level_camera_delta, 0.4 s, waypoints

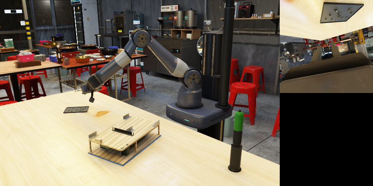R -333 448 1530, -37 49 79, -90 4 -44, 32. Base. Camera 1332, -1 29 96, 100 3 0

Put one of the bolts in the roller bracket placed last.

R468539533508501509503 B500500500
